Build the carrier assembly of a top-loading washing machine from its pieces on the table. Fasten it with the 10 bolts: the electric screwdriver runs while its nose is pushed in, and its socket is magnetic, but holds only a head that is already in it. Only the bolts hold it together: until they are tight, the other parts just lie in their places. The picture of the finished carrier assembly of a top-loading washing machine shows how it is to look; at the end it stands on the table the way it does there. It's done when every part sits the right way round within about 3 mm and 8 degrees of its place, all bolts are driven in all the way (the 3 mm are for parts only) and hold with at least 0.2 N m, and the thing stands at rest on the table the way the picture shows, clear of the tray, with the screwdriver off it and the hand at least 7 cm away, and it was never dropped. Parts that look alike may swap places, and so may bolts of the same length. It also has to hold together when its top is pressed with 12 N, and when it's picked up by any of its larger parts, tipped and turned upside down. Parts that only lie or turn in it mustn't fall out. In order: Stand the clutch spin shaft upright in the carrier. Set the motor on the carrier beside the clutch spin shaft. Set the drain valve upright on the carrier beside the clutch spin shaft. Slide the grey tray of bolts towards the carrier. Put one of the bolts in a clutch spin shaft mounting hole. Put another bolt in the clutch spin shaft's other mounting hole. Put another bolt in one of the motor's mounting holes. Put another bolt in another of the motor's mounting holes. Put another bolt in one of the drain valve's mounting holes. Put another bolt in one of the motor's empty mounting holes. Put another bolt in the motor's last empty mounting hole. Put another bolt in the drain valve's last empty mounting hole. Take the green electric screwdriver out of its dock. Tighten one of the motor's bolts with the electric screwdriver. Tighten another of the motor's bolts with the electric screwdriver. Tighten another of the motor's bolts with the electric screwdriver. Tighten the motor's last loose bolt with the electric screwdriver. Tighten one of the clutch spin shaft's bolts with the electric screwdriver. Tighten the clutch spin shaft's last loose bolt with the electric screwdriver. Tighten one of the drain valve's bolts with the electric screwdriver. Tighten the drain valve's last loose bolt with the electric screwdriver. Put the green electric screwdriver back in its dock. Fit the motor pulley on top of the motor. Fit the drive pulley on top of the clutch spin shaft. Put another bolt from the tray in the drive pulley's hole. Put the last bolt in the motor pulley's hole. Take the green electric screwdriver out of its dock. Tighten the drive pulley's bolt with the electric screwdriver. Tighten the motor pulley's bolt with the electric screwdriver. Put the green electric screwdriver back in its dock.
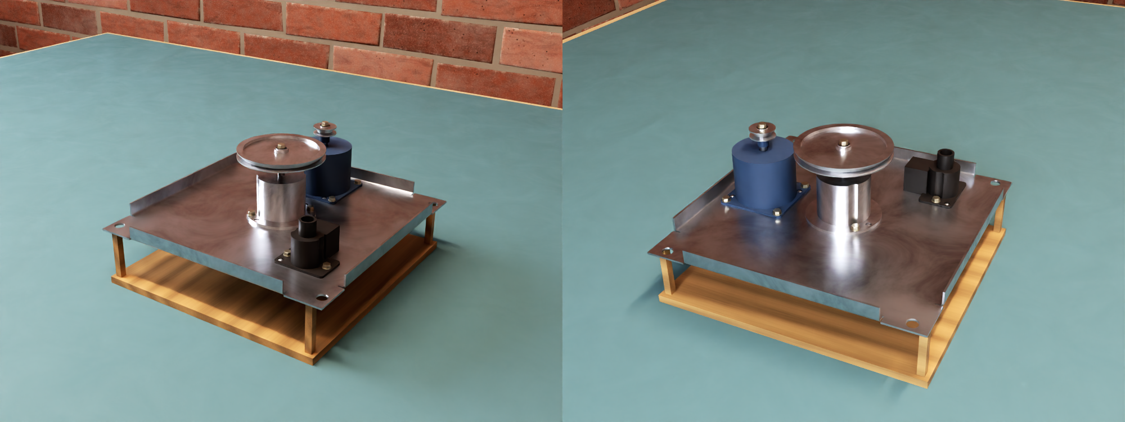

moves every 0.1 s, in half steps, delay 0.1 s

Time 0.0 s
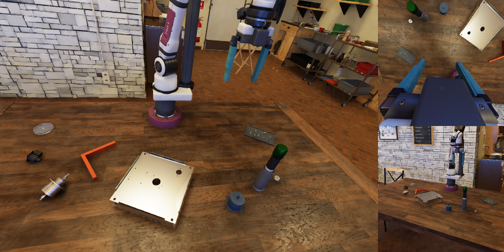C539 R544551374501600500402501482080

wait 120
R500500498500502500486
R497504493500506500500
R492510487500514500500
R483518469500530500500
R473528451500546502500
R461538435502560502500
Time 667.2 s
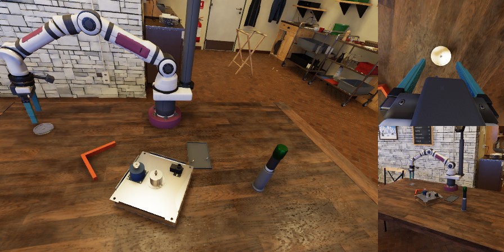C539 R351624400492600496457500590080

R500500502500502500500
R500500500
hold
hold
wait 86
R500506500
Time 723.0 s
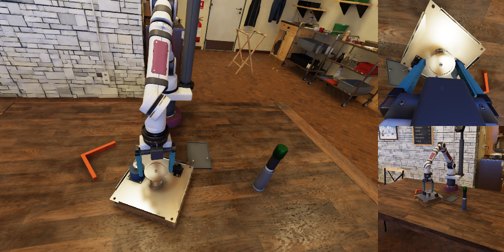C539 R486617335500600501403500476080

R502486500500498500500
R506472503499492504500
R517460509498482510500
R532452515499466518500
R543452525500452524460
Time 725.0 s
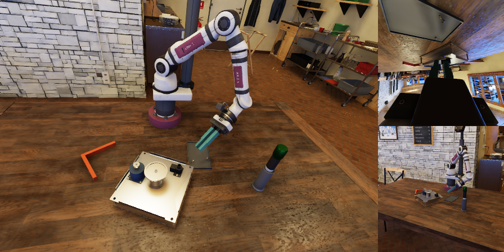C539 R522623369436557449554485417012

R512554524505480521500
R506534515504488513500
R503518507
hold
hold
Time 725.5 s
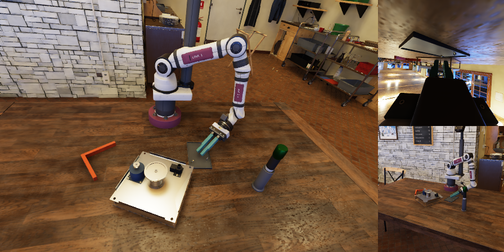C539 R525635374436546439569500427012

hold
R500500500500500500500
hold
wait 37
R496502497
R489504490500498500500
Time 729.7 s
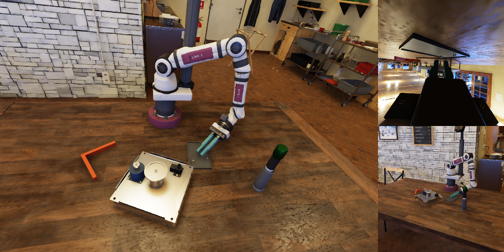C539 R524635374436547439569500427012

R481506481500496500500
R472506473500494500500
R473510476500494500500
R480514483500496500500
R489514490
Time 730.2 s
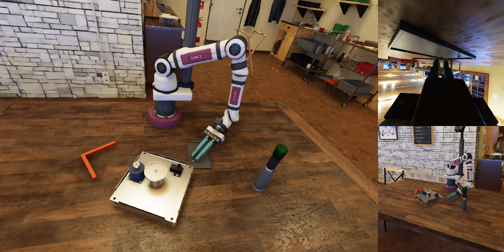C539 R519638369438547437572500430012

R495512493
R498508498
hold
hold
R500500500500500500488
hold
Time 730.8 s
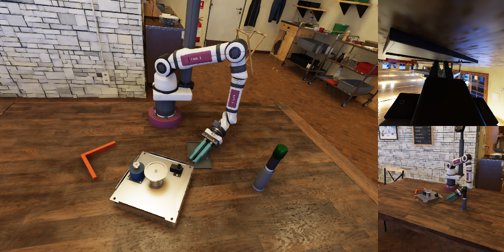C539 R518639368438547437572500430012

hold
hold
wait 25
R500496500
R500490498500500498500
R499476496497506491500
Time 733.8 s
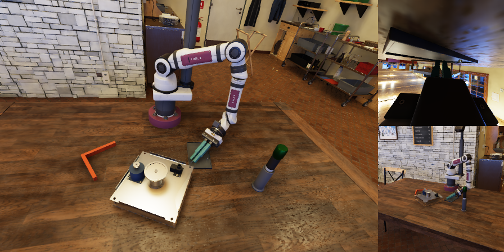C539 R518639368439547437572500430006

R495464491492512485500
R491452482484522471500
R483446477480532460500
R480444473477540454500
R480448471473544451500
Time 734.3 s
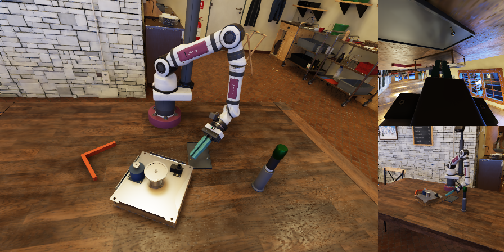C539 R515627364440556443554475420006

R478452470473546451500
R476458472473548453500
R476462472473548453500
R478464472475550454500
R476468474474552456500
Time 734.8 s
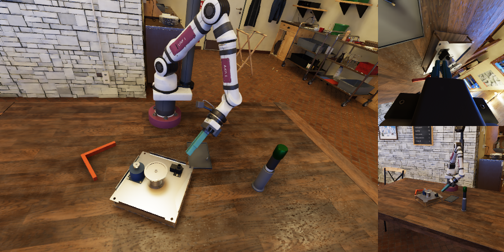C539 R510617357445568452504444417006

R474470474476554458500
R474474472476554458500
R474476472476554458500
R474478474478556460500
R474478474480558460500
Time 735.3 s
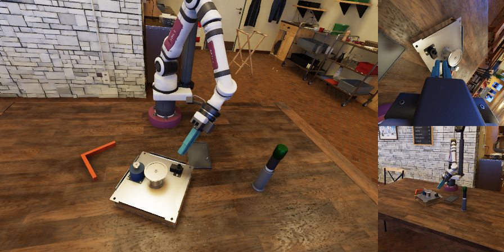C539 R503608348455581462438441449006

R472482473480558460500
R469484475482558461500
R469488477483560463500
R469494477483562463500
R469498479483562465500
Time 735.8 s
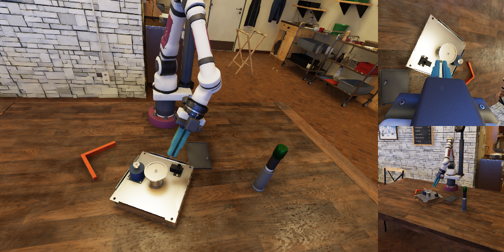C539 R495604341467589470406466502006

R469502481485560465500
R471510481489556468500
R474518484490550472500
R481524489493536481500
R487526494496520489500
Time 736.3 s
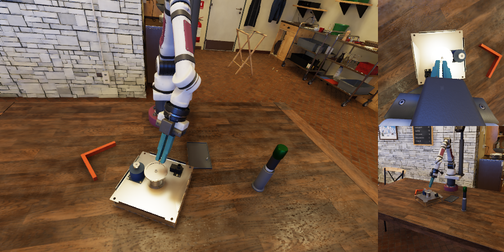C539 R488606336479594473413494549006

R494520497
R498512500498502500500
R500506500
hold
hold
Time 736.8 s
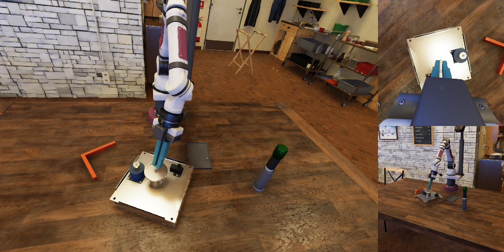C539 R486610335481594473418500557006

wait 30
R500504500
R502506500
R502506500
R500504500
R498504500
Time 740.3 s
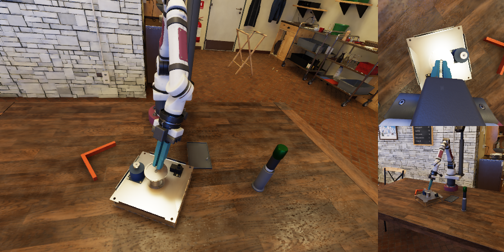C539 R486611335481594473418500557006

R500506500
R500506500
R500506500
hold
hold
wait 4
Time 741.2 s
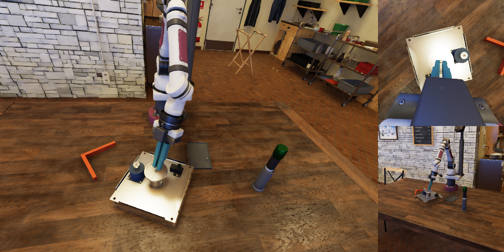C539 R486612335480594472418500557006

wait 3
R498506502
hold
R498504502
hold
hold
R498504500
R500504498
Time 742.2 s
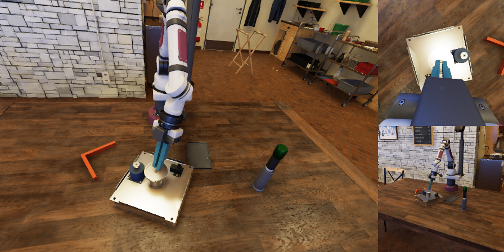C539 R486612335481594472418500557006

R502504498
hold
R502504500500500498500
R502504502
R499506504
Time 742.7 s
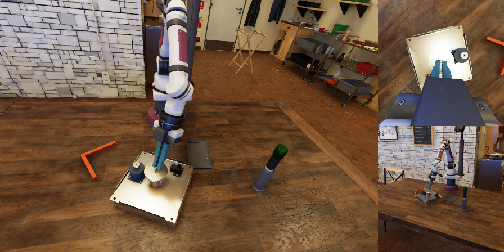C539 R486612335481594472418500557006

hold
hold
R498506502
hold
hold
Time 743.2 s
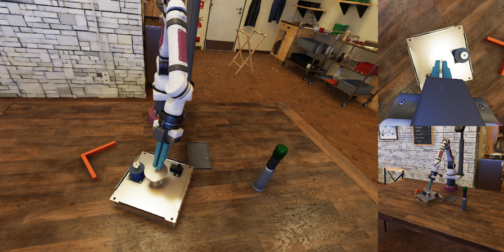C539 R486612335481594472418501557006

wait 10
R497506504
hold
R497504504
R495504503
R498504502
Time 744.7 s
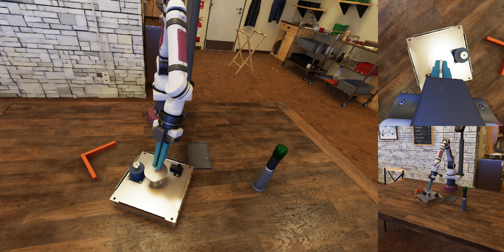C539 R486612336481594472418500557006

R500502500
R502500498
R503500496
R503500496
hold
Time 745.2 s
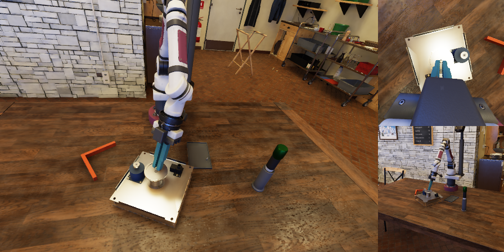C539 R486612335481594473418499558006

hold
R500498498
R500498500
R498498502
hold
hold
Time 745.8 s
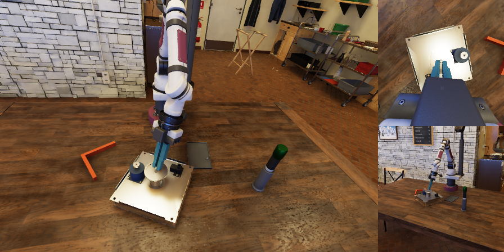C539 R486612335481594473418500557006

hold
R500500500
R502500500
R504500499
R504502499
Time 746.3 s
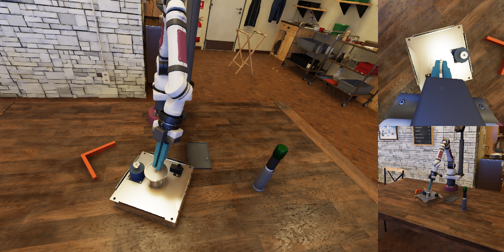C539 R486612335481594473418500558006

hold
hold
R500500500
hold
hold
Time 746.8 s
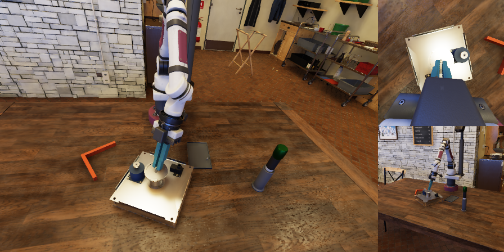C539 R486612335481594473418500557006

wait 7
R500502500
R500504500
R500504500
R500504500
R500504500500500500515
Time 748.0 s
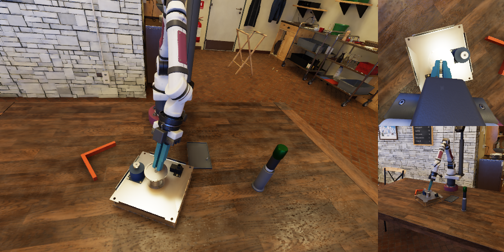C539 R486613335481594473418500557006

R500502500500500500504
hold
hold
hold
hold
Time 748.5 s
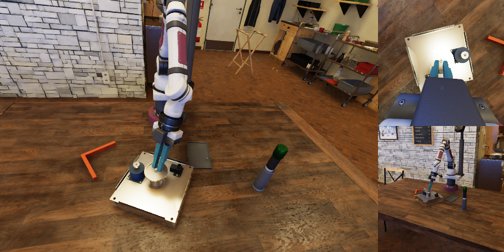C539 R486613335481594473418500557010

hold
hold
hold
hold
hold
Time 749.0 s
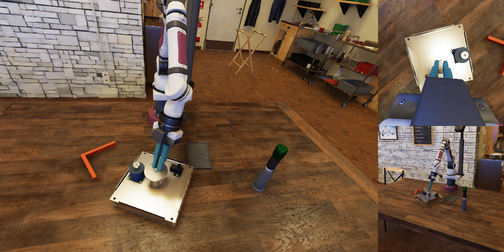C539 R486613335481594473418500557010

hold
hold
hold
hold
hold
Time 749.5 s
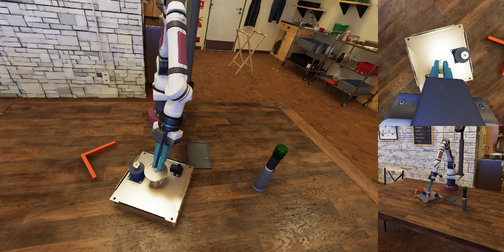C539 R486613335481594473418500557010

hold
hold
hold
hold
hold
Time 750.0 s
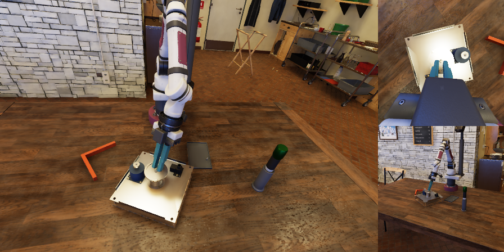C539 R486613335481594473418500557010

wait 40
R500498500
R500494500
R504486503502494502500
R512480504503488505500
R525482508507474509500
R537488512510456512505
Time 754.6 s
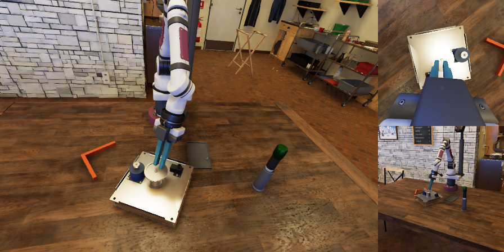C539 R489610336480594473413496549010

R546496517514442516500
R551502522515436519500
R553508524517432521497
R553512526517430521500
R551516526517430519500
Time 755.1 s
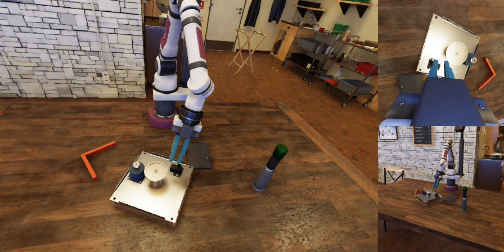C539 R502611342479594474404476490012

R548518528517432519500
R548518532517430521500
R546518531517430521500
R544520531517430519500
R543522535519432519500
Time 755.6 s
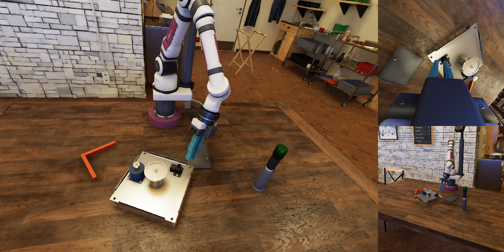C539 R515616351477594474436465431012

R543522537519432521500
R543524537517432521500
R543526537517430521500
R539526538517430521500
R536528540519432521500
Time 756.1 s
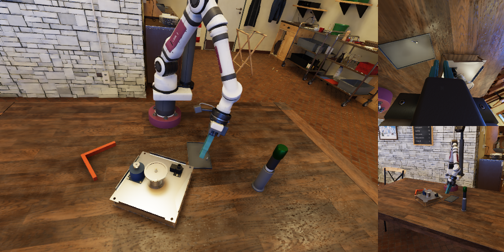C539 R526622361474593473498472404012

R534532540519432521500
R532534539519432521500
R530536541517434521500
R526534538515440519500
R521530532514448516500
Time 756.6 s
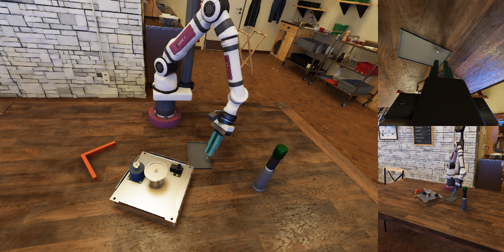C539 R534630371472592471554490416012

R515522523510464512500
R508512513507480507500
R503504507504492503500
hold
R500500500
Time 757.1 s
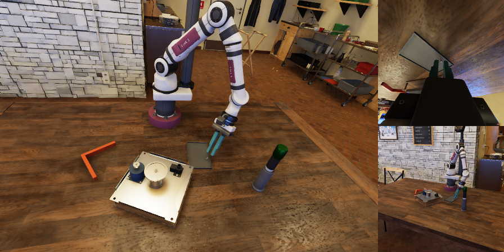C539 R536634375472591471572500431012

hold
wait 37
R500500500500498500503
R495504495
R490508488500498500500
R485512481500498500495
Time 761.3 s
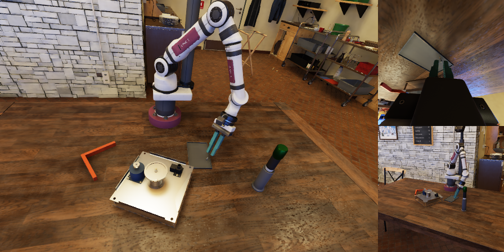C539 R536635375472591470573500431015

R483516479500496500500
R486518484
R491516493
R496514497
R498510500
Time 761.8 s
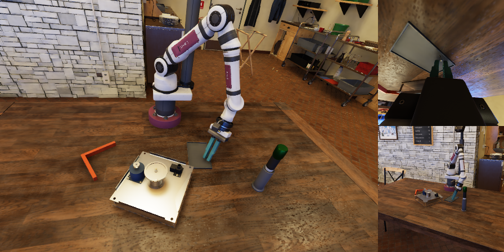C539 R532639371472591470574500433010

R498506500
hold
R500500500
R500500500500500500490
hold
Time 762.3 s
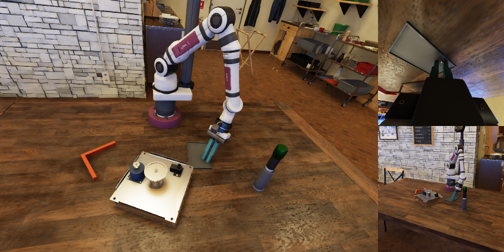C539 R532640371473591470574500433010

hold
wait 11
R500498498
R500494498
R498490502500508500500
R491488509500526500500
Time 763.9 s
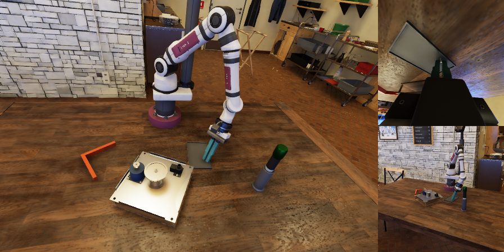C539 R532639371472591470574500432006

R486488514500548500500
R481492521500568500500
R477498529500580500500
R477502531500584500500
R477502531502584500500
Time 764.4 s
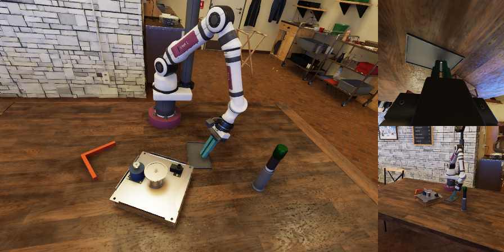C539 R528637376461591488527499404006

R479502531502582500500
R483504530502574500500
R489510521500556500500
R494512511500534500500
R497510506
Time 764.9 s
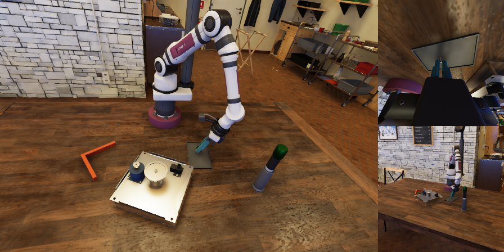C539 R524639382462591514464500407006

R498508500500504500514
R500504500500500500506
hold
R500500500
hold
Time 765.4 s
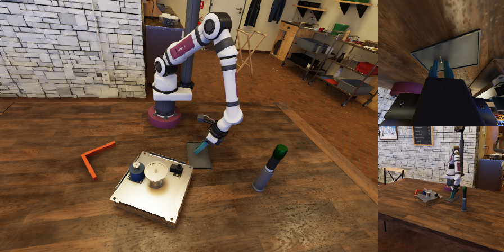C539 R523640383463591516461500408012

hold
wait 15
R500496500500502500500
R500490502498506498500
R500480502495514493500
R498472500492526489500
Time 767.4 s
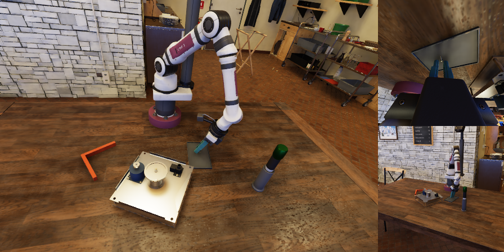C539 R523639383465592516458500409012

R496468501488544484500
R495470503487558478500
R495474503488566476500
R496478501492568474500
R496482501496570473500
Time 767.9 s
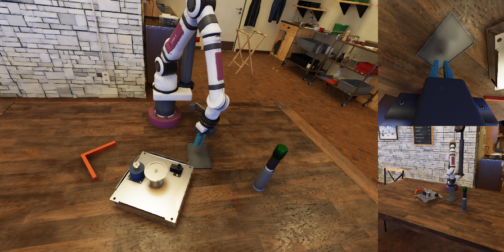C539 R522630383494598516417504444012

R496486501500570474500
R496488501504570474500
R496492501508570473500
R496496501510568473500
R496498501514568472500
